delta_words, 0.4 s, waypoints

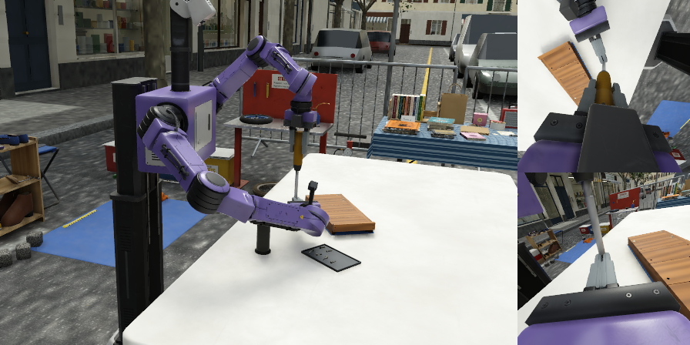R 141 544 1549, -16 8 98, 99 0 16, 2. L 140 367 1559, 0 100 0, -93 0 37, 29. Base. Camera 1392, 1 28 96, 100 -3 0

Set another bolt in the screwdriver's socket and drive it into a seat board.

R right 0 tipaway 0 open 15 L right 0 tipaway 0 close 29 B500500500
